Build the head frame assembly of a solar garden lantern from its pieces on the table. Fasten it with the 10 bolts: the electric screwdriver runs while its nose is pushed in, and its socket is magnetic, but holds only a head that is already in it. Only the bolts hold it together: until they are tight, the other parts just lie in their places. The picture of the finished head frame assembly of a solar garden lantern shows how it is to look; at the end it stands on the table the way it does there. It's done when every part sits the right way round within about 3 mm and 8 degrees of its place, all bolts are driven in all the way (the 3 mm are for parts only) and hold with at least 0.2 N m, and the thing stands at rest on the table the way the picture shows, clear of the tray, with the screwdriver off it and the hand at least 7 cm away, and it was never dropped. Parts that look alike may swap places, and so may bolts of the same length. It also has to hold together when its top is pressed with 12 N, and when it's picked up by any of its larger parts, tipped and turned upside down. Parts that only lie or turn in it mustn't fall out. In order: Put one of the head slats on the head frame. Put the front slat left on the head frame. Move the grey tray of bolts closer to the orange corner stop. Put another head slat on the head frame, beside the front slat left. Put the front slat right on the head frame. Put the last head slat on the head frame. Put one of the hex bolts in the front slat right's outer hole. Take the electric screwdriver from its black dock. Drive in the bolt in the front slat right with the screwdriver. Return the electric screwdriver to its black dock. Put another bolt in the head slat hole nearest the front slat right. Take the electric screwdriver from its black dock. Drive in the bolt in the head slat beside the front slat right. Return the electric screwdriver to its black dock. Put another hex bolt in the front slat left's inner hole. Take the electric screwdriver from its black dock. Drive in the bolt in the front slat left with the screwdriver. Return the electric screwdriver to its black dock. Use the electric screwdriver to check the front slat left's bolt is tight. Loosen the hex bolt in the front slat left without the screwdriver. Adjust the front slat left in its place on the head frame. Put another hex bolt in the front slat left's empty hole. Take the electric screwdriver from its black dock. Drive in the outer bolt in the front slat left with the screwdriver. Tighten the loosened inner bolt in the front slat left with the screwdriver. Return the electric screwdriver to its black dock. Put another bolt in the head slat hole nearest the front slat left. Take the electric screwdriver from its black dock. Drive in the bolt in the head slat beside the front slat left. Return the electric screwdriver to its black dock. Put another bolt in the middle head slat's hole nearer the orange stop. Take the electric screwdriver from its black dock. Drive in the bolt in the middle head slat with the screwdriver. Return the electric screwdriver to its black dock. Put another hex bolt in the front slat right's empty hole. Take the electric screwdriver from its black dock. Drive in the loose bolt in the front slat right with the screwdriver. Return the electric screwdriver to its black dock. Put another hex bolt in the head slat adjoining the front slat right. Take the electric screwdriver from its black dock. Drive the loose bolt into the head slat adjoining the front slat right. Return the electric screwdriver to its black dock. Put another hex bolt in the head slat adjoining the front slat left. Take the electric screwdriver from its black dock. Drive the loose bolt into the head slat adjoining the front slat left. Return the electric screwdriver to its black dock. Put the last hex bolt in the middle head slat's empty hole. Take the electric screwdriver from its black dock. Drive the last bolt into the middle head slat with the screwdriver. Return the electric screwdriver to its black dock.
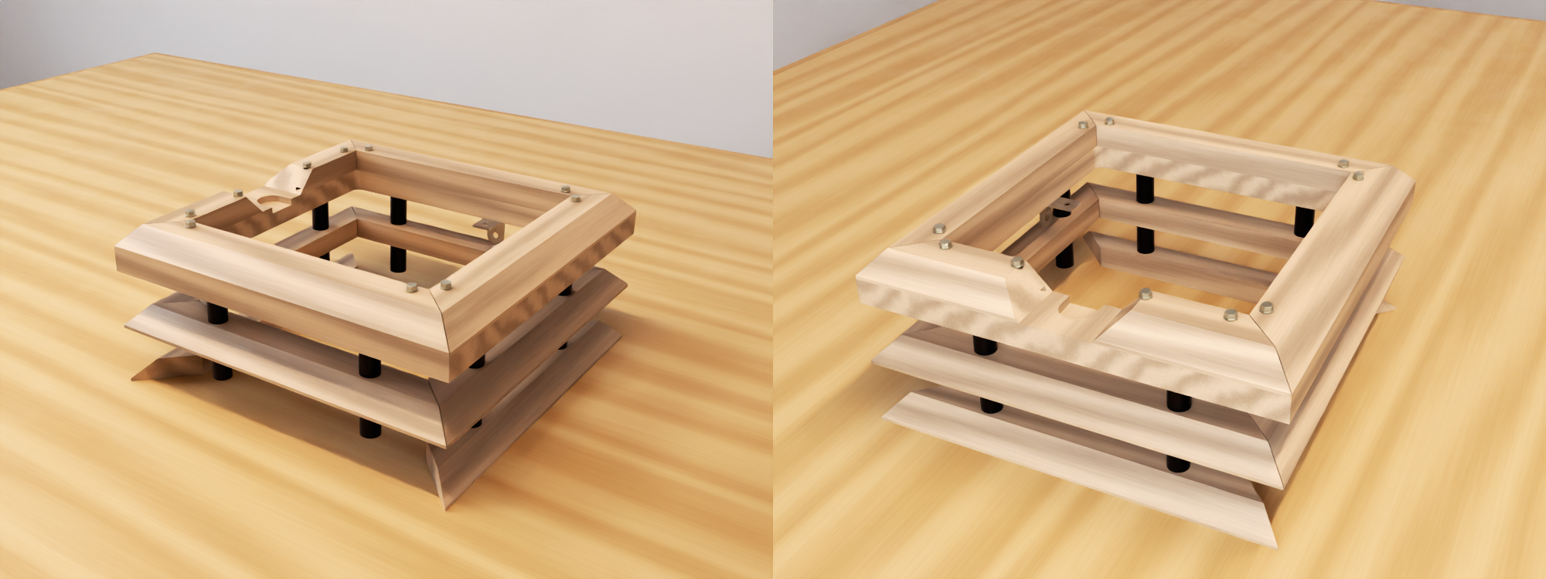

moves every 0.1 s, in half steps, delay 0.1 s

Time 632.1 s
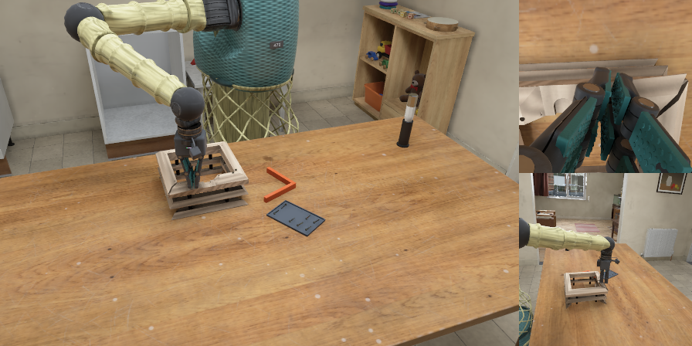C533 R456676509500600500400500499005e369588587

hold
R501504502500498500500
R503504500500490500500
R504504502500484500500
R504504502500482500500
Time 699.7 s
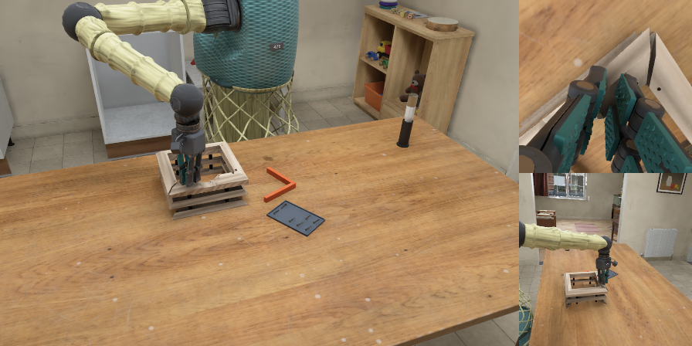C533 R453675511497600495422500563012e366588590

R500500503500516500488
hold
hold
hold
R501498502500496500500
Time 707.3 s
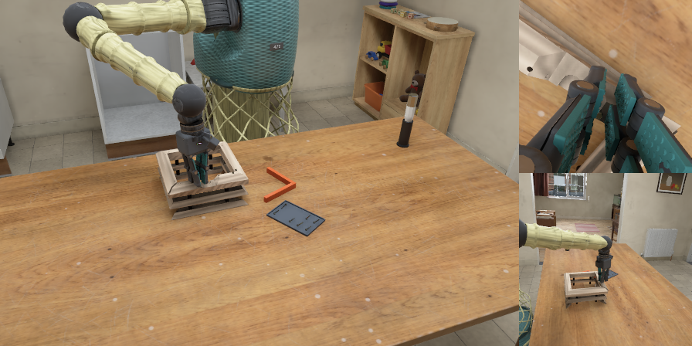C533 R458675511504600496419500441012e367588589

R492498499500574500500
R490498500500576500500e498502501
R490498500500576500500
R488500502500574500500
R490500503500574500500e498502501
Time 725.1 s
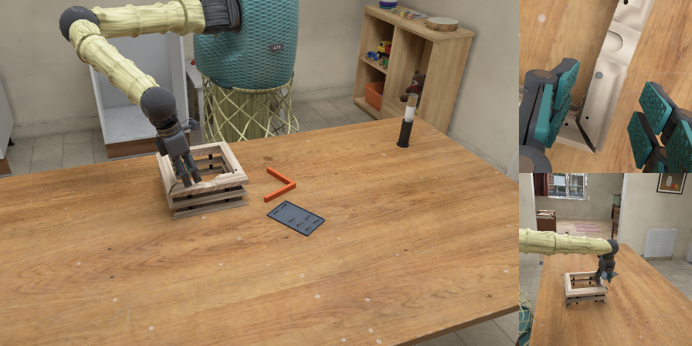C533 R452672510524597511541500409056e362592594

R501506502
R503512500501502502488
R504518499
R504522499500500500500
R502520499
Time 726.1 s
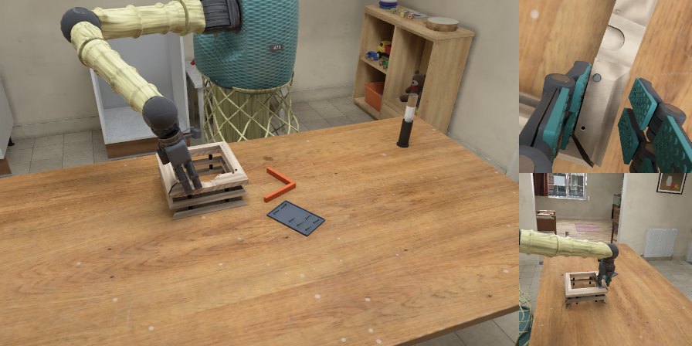C533 R453678510523597511541501409038e364592592

R501500502500500500497
hold
hold
hold
hold
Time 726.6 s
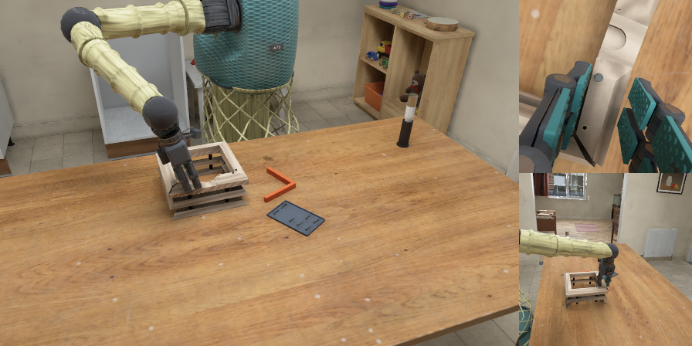C533 R452678510523597511541501409037e364592592

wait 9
R502500499499500498493
hold
hold
hold
hold
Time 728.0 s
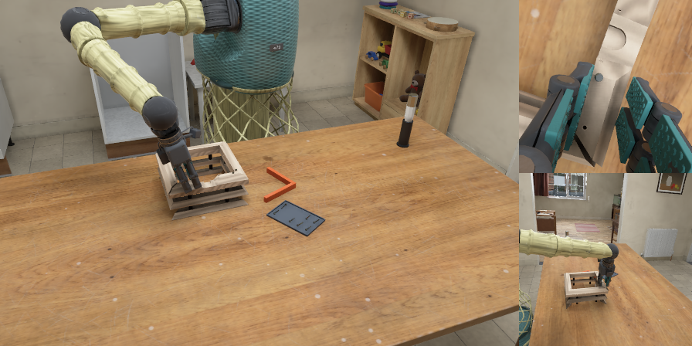C533 R452678510524597511541500409033e364592592

hold
hold
hold
hold
hold
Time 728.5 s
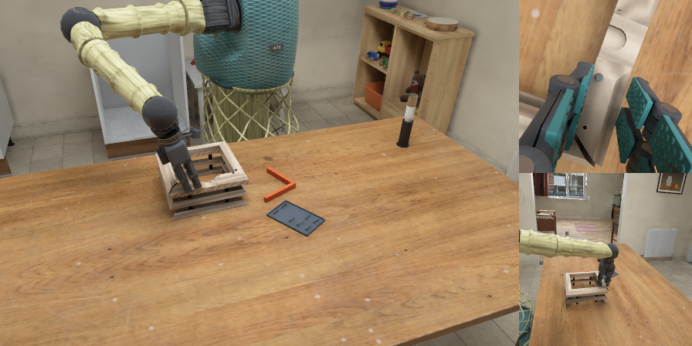C533 R452678510524597511542500409033e364592592

hold
hold
hold
hold
hold
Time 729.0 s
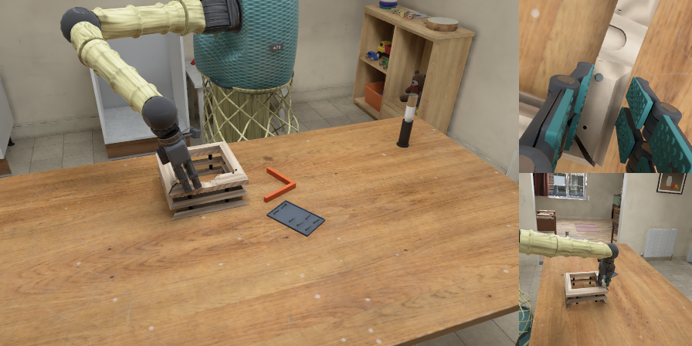C533 R452678510524597511542500409033e364592592

hold
R503500500
R503498500
R501496502
hold
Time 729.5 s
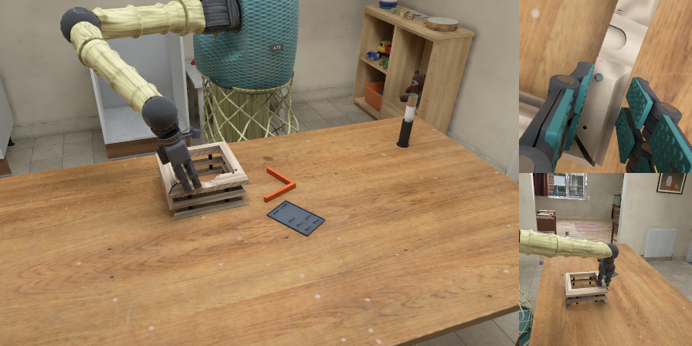C533 R452678510524597511542500409033e363592592

hold
R501496502
hold
hold
hold
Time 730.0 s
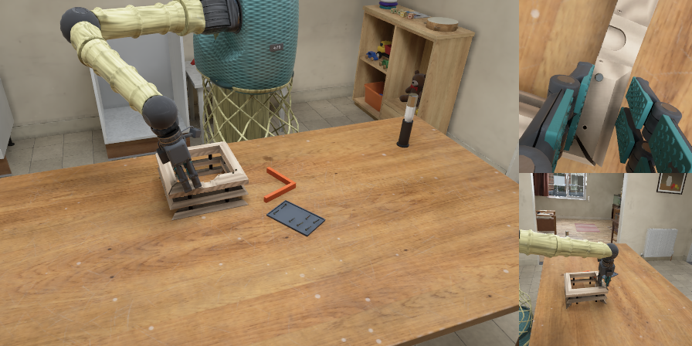C533 R452678510524597511541500409033e363592593

hold
hold
hold
hold
hold
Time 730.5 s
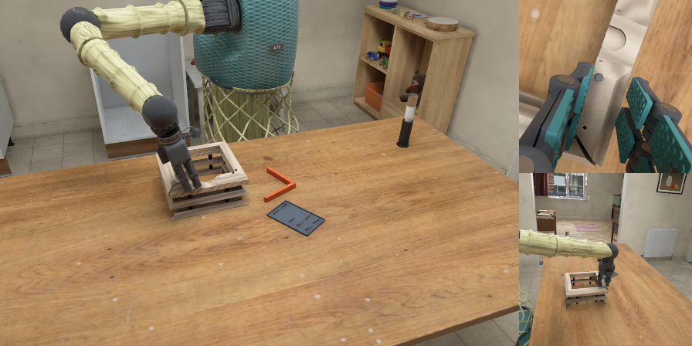C533 R452678510524597511541500409033e363592593

hold
hold
hold
hold
hold
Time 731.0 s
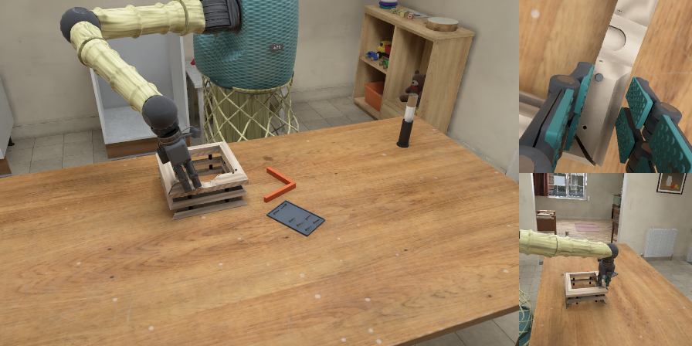C533 R452678510524597511541500409033e363592593

hold
hold
hold
hold
hold
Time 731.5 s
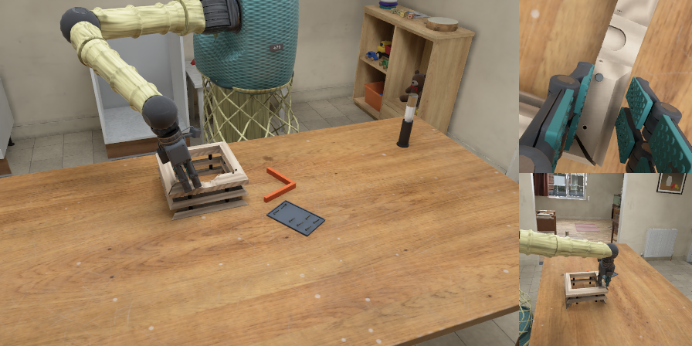C533 R452678510524597511541500409033e363592593

hold
hold
hold
hold
hold
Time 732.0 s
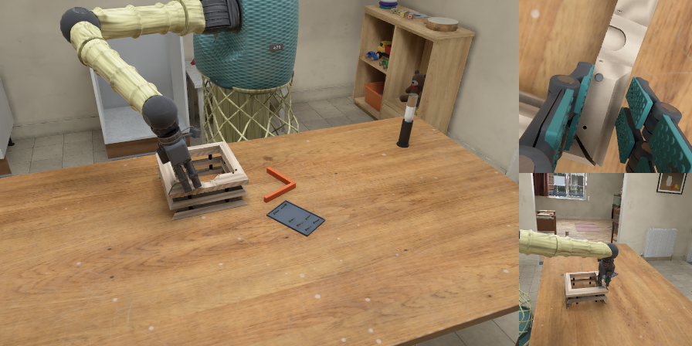C533 R452678510524597511541500409033e363592593

hold
hold
hold
hold
hold
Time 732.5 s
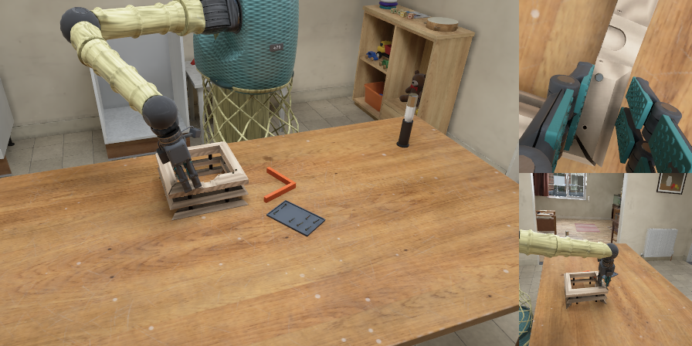C533 R452678510524597511541500409033e363592593

hold
hold
hold
hold
hold
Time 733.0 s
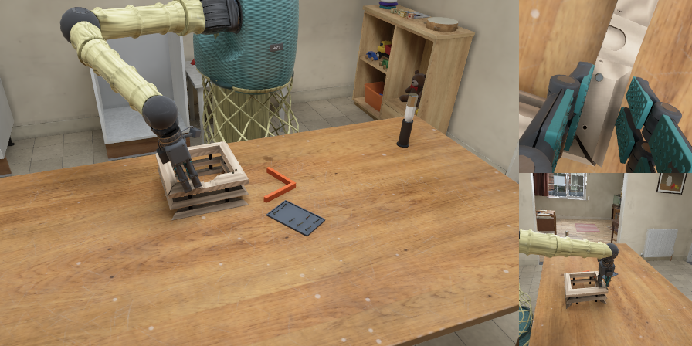C533 R452678510524597511541500409033e363592593

hold
hold
hold
hold
hold
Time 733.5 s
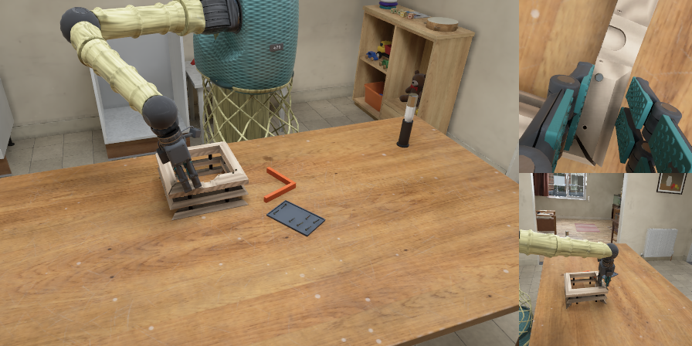C533 R452678510524597511541500409033e363592593

hold
hold
hold
hold
hold
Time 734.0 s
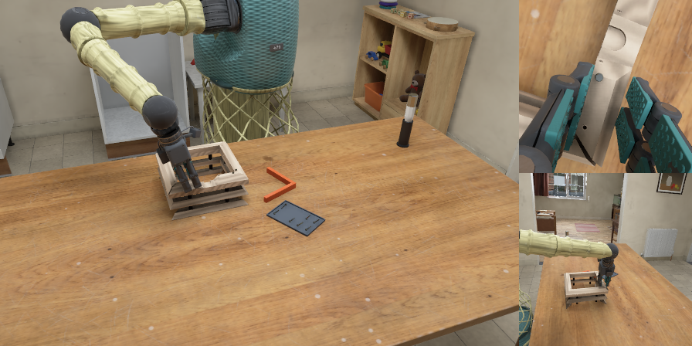C533 R452678510524597511541500409033e363592593

hold
hold
hold
hold
hold
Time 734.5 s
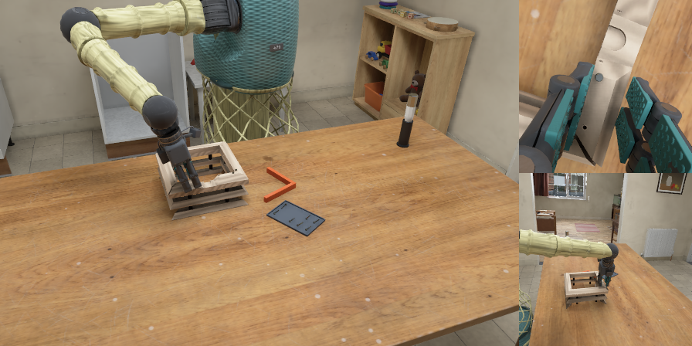C533 R452678510524597511541500409033e363592593

hold
R501496502
hold
hold
R503496500
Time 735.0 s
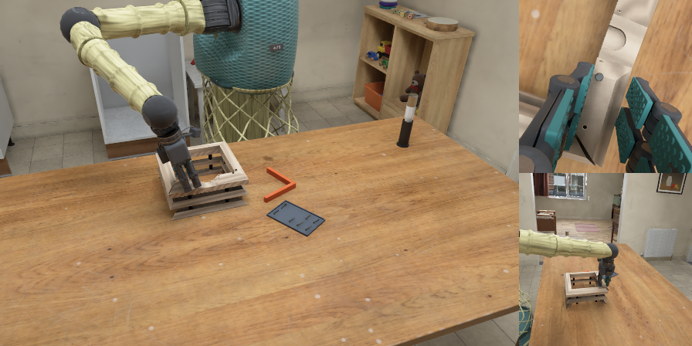C533 R452678510524597511541500409033e363592593

hold
hold
hold
hold
hold
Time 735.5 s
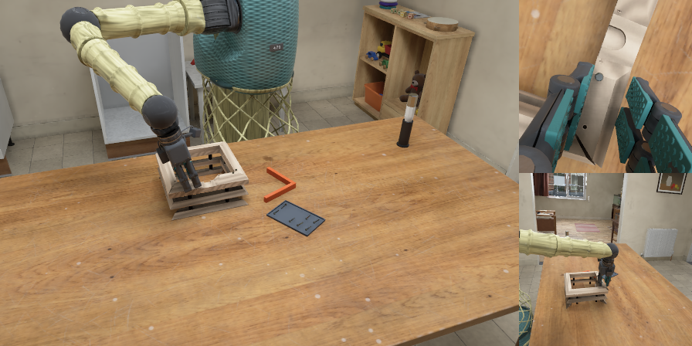C533 R452677510524597511541500409033e363592593

hold
hold
hold
hold
hold
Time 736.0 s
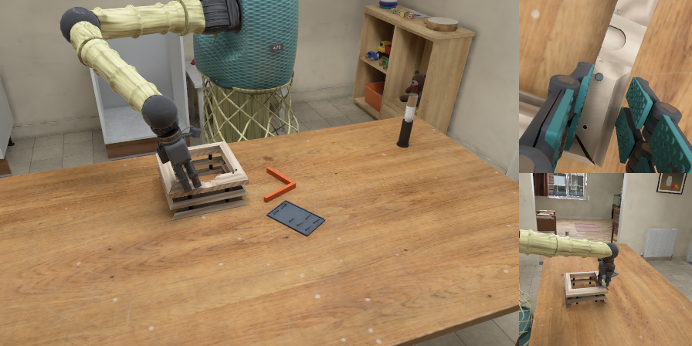C533 R452677510524597511541500409033e363592593

hold
hold
hold
hold
hold
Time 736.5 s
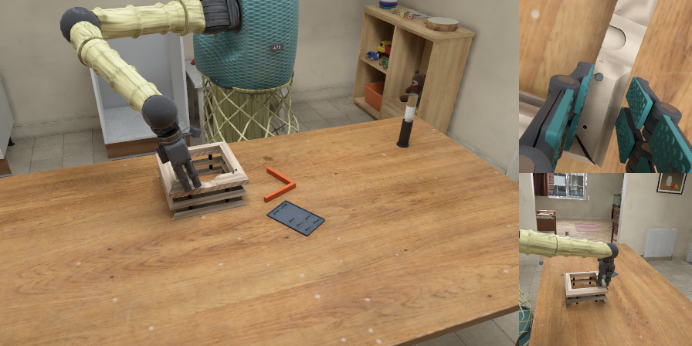C533 R452677510524597511541500409033e363592593

hold
hold
hold
hold
hold
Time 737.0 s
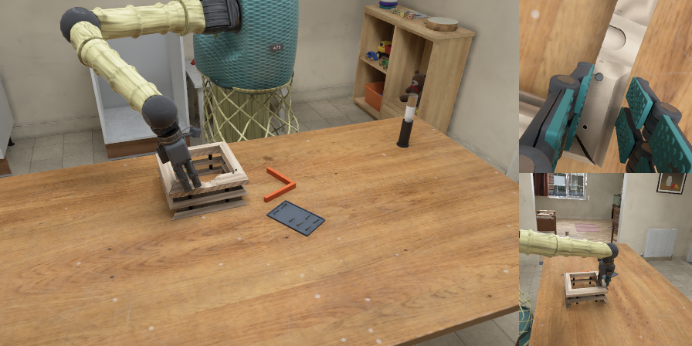C533 R452677510524597511541500409033e363592593

R501496502500502500500
R501496502500504500500
R500496503500504500500
R500496503500504500500
R500498503501504502500
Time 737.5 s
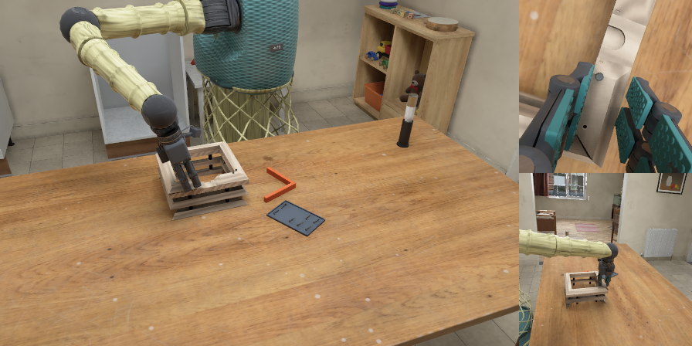C533 R452677510524597510539500408033e363592593

R501498502501504502500
R501498502
R501498502500502500500
hold
hold
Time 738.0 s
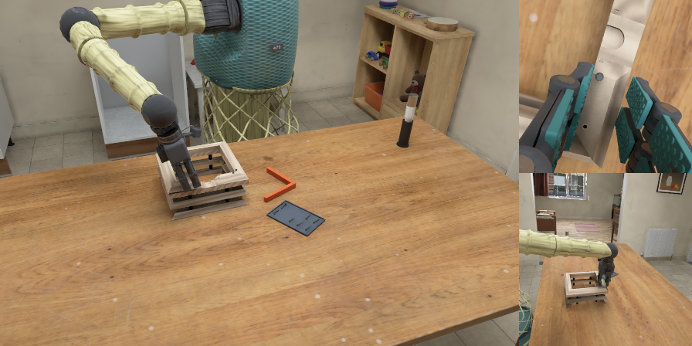C533 R452677510524597510536501407033e363592593

hold
hold
hold
hold
hold
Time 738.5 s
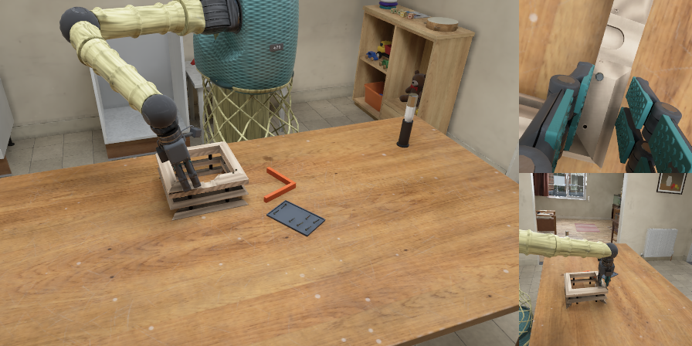C533 R452677510524597510536501407033e363592593

hold
hold
hold
hold
hold
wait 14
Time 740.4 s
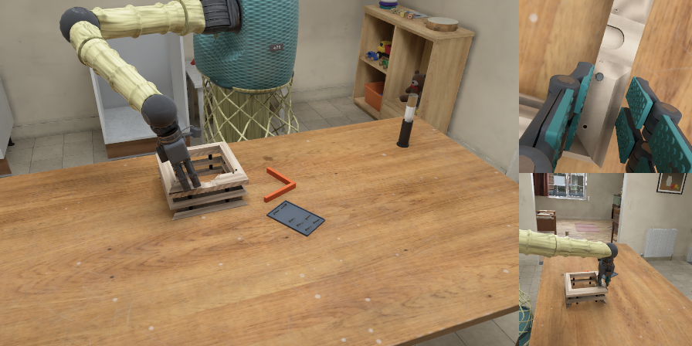C533 R452677510524597510536501407033e363592593

hold
hold
hold
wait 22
R501500502
hold
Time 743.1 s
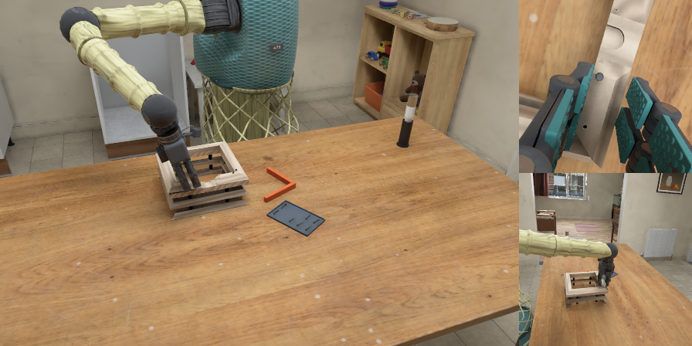C533 R452677510524597510536501407033e363592593

R501502502e497508503
hold
R500502500
R500500500
hold
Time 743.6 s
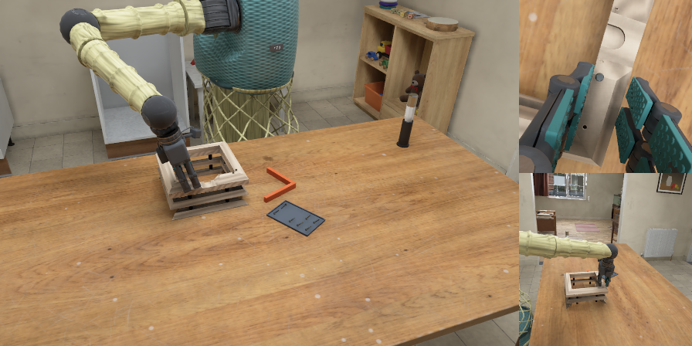C533 R452678510524597510536501407033e362593593

hold
R501498502
hold
hold
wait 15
R501498502500500500510
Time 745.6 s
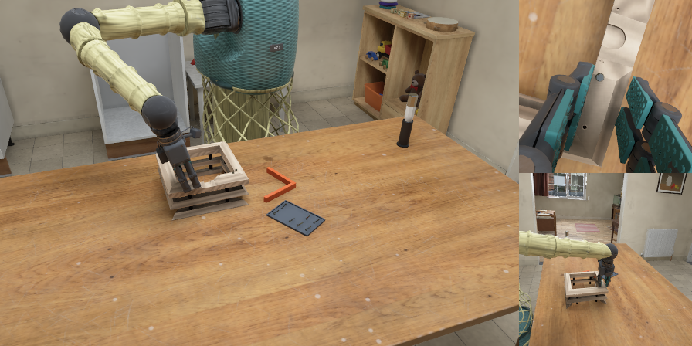C533 R452678510524597510536501407033e362593593

hold
hold
hold
hold
R501500502498502504500
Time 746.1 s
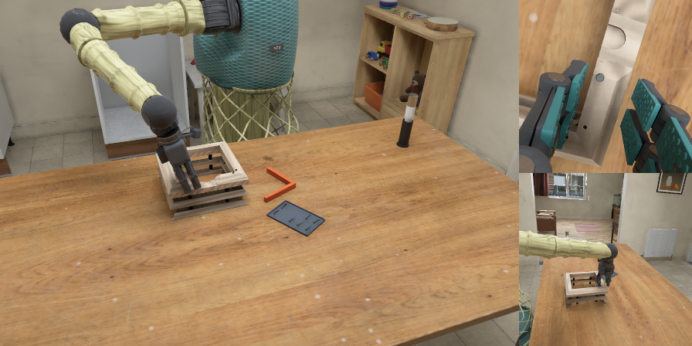C533 R452678510524597510536501407043e362593593

R501502502496502508500
R504504502494500515500
R507508502490500523500
R507510502489502524500
R505508503490502523500
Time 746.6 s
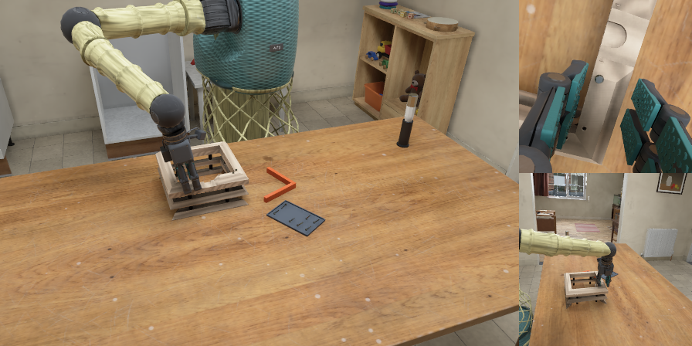C533 R452679510514599506535500406043e365591591

R504506505494500518500
R504502502496500511500
hold
R501498502500500503500
R501500502500500500488
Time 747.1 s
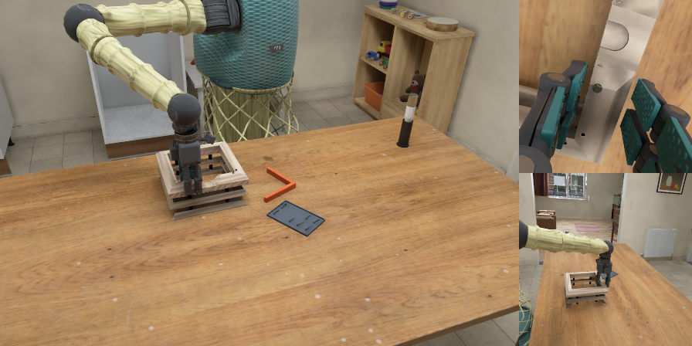C533 R453681510500600500535500406043e368589589

R501500502500500500500
hold
hold
hold
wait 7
R501498502500500500513
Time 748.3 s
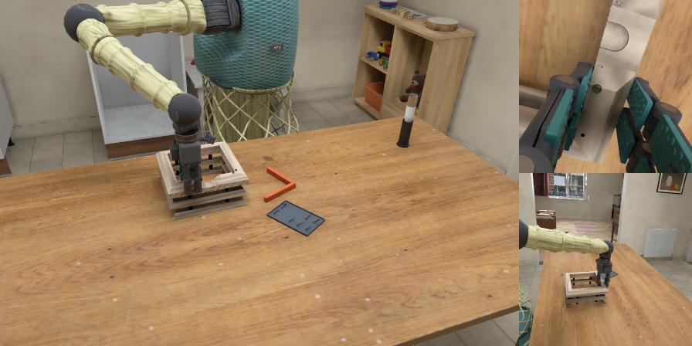C533 R453681510500600500535500406033e368589588

hold
hold
hold
hold
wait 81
R501494502
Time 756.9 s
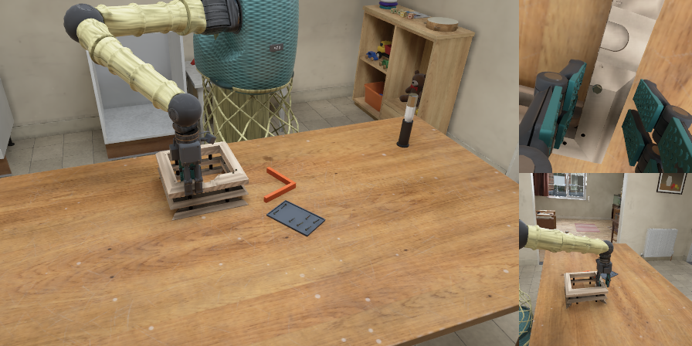C533 R453681510500600500535500406046e368589588

R501488502
R501472502
R503456500500500500503
R516448497503498497503
R535448495508494494493e517488486
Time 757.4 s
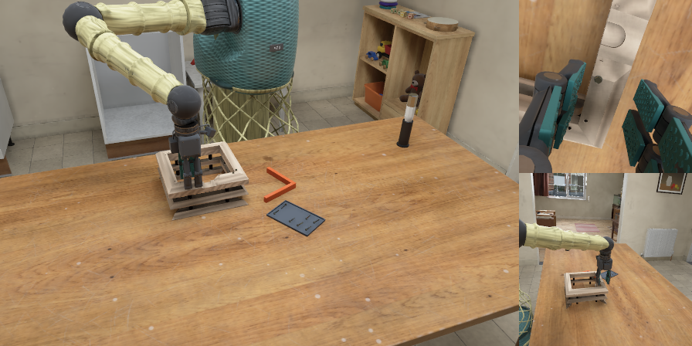C533 R454674510501600500535500406050e367588589

R556466493512488490500
R569494490516486487500
R578516488517484483497
R582524487518482481492
R585528488519482479500e566518454
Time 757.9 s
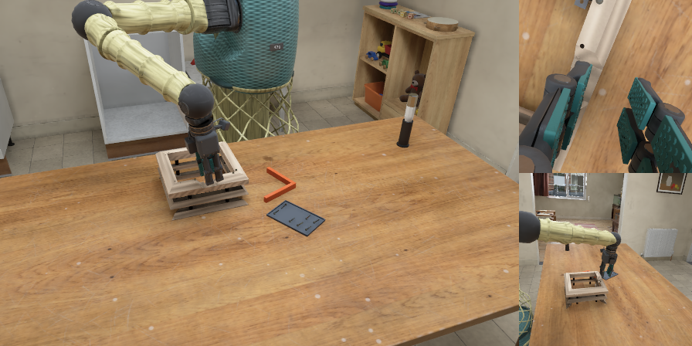C533 R470671508511598514546508412032e378585581

R587528486518482478496
R588528485517482476500
R588526485517484476496
R588526488517484476500
R588528488514484476496e571546463
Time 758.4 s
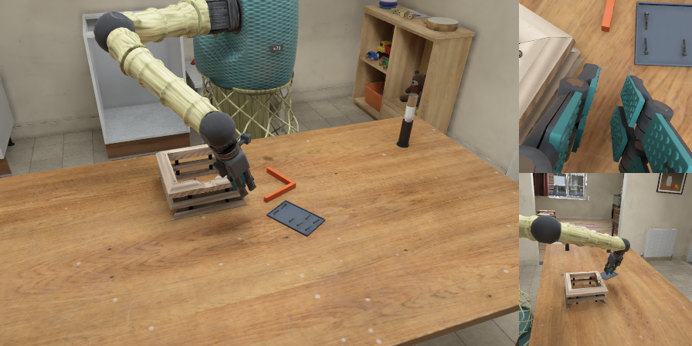C533 R494678504527590534562511422023e397590569

R587528486513484474500
R584530489513486474500
R579528490514488476500
R572522491511490478496
R559522491508492481500
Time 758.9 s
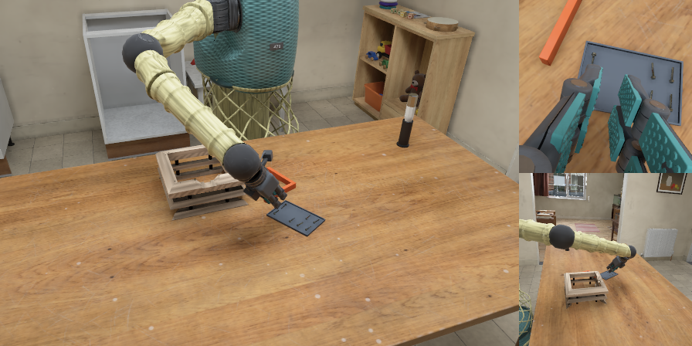C533 R516685500540577550574505433015e417602560

R546528493506492485500
R530532496504496489500
R516534497e519534498
R504528499500500497500
R501520502
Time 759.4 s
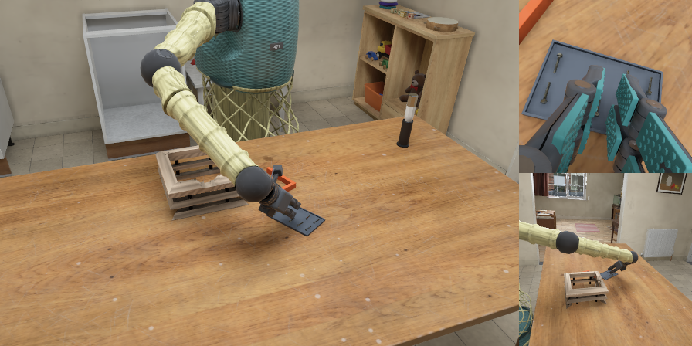C533 R525693499545571555577501436015e430613558

R502510499
hold
hold
hold
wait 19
R501500502500500500503
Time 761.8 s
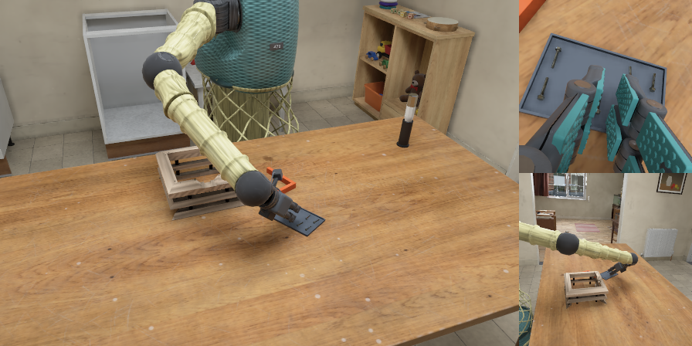C533 R525695499545571555577500437015e431615558

R502502506
R505506509500500500493
R507510512
R509514511
R508514509
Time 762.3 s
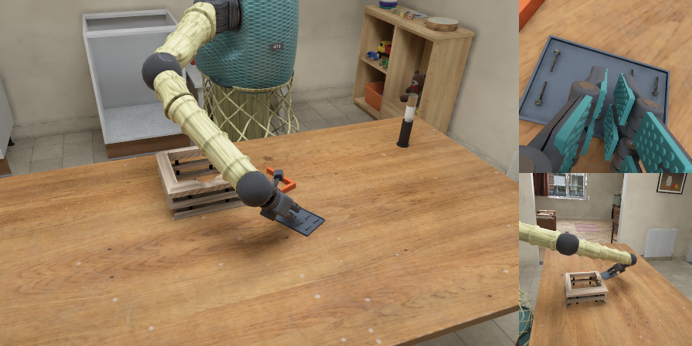C533 R526697500545571555577500437010e430615558

R505510506
R503506503
hold
R502502499
hold
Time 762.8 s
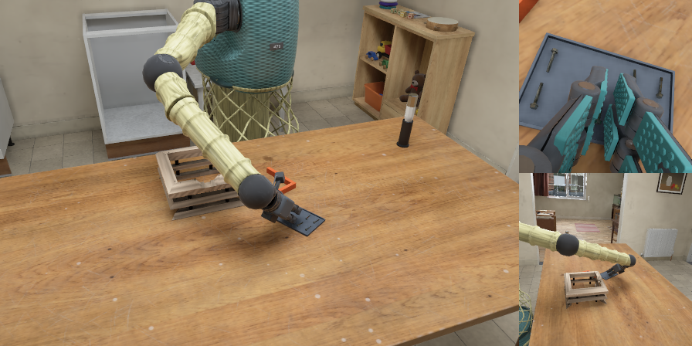C533 R527699501545570555577500437010e431616558

hold
R500500500498502501500
hold
R500500500500500500500
hold
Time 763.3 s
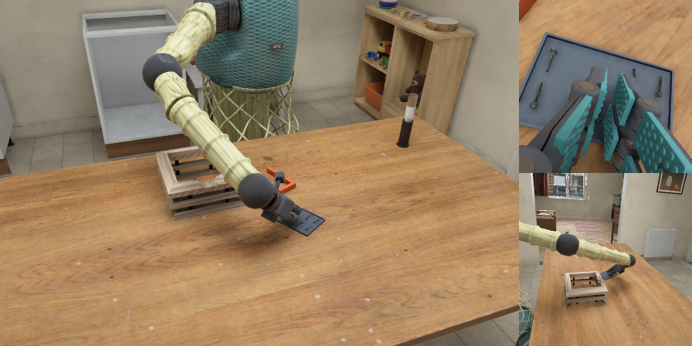C533 R527699501545571554577500436010e431616558

hold
R501500502
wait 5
R501500502500500500495
R501500502500500500495
hold
